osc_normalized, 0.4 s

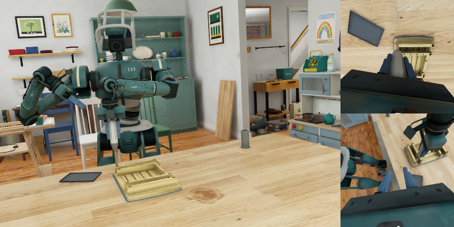R 375 -171 293, 0 70 -71, 99 8 8, 32. L 503 -38 173, 1 0 -100, 1 100 0, 30. Base. Camera 1742 61 447, -98 11 -16, 13 99 -8

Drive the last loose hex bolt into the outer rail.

[0.000, 0.000, 0.000, 0.000, 0.000, 0.000, 0.42, 0.002, -0.003, -0.071, 0.000, 0.000, 0.000, 0.98, 0.000, 0.000, 0.000]
